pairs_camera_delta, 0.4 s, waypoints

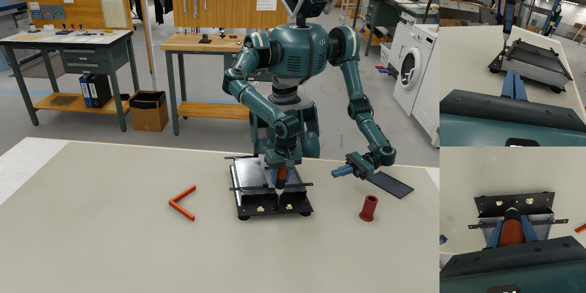R 204 112 1069, 0 81 58, -97 14 -20, 34. L 431 101 1176, -95 31 -8, -24 -51 82, 2. Base. Camera 822, -2 -85 -53

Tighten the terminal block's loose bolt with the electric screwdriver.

R: position x=+0 y=+3 z=+2 rotation rx=+0.0 ry=+0.1 rz=-0.1 grip=-34 | L: position x=+0 y=+0 z=+0 grip=-2 | base forward=+0 left=+0 turn_left=+0.0
